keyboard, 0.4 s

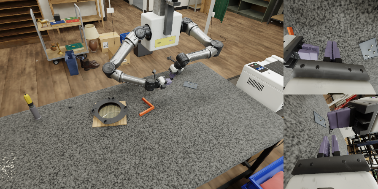R 210 809 1108, 86 19 48, 32 -92 -21, 10. L 238 790 1162, -31 93 20, 86 19 47, 1. Base. Camera 942, 0 65 76, 100 0 0

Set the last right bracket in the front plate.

R> d19 f4 w10 L> z4
